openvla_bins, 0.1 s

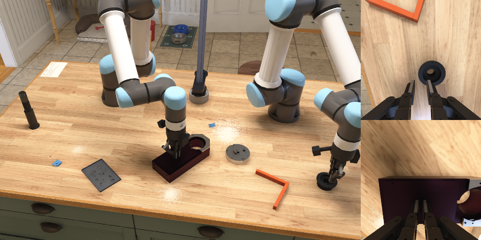R -16 128 1339, 0 75 66, 74 -45 51, 7. L 549 194 1217, 1 77 63, 23 -62 75, 24. Camera 1025, -1 -77 -64

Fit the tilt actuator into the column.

128 129 128 128 128 128 0 128 128 128 128 128 128 71
